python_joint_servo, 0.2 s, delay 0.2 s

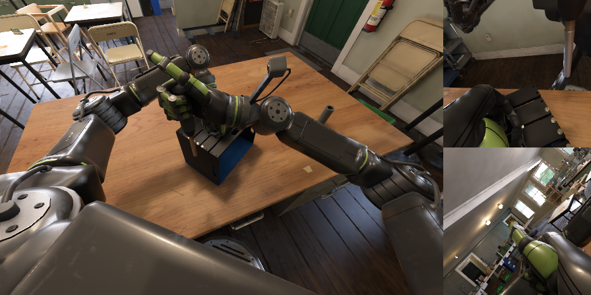R joints 67 10 -71 108 136 -20 27, 247 212 430, -83 55 9, 56 81 16, 0, tips 64 95 80, 22 34 62, 5 32 58, -11 29 54, -28 42 70. L joints 67 41 -59 86 113 -102 -53, 409 179 196, -33 10 -94, 29 96 0, 0, tips 17 -39 106, 19 -51 108, 6 -44 68, -10 -42 60, -21 -40 55. Torso joints 406. Base. Camera 93 27 606, 56 20 -81, 35 -94 0
right.servo_j([1.176, 0.181, -1.248, 1.891, 2.365, -0.345, 0.466])
right.gripper.move(0.000)
right.move_thumb(0.064, 0.095, 0.080)
right.move_index(0.022, 0.034, 0.062)
right.move_middle(0.005, 0.032, 0.058)
right.move_ring(-0.011, 0.029, 0.054)
right.move_little(-0.028, 0.042, 0.070)
left.servo_j([1.169, 0.716, -1.033, 1.494, 1.980, -1.781, -0.918])
left.gripper.move(0.000)
left.move_thumb(0.017, -0.039, 0.106)
left.move_index(0.019, -0.051, 0.108)
left.move_middle(0.006, -0.044, 0.068)
left.move_ring(-0.010, -0.042, 0.060)
left.move_little(-0.021, -0.040, 0.055)
torso.move(0.406)
base.move(0.000, 0.000, 0.000)

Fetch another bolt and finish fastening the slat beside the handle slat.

right.servo_j([1.180, 0.182, -1.248, 1.891, 2.364, -0.346, 0.467])
right.move_index(0.022, 0.036, 0.062)
right.move_middle(0.005, 0.035, 0.056)
right.move_ring(-0.012, 0.032, 0.050)
right.move_little(-0.028, 0.042, 0.069)
left.gripper.move(0.003)
left.move_thumb(0.017, -0.034, 0.106)
left.move_index(0.018, -0.060, 0.108)
left.move_middle(0.006, -0.043, 0.071)
left.move_ring(-0.010, -0.042, 0.063)
left.move_little(-0.021, -0.040, 0.057)
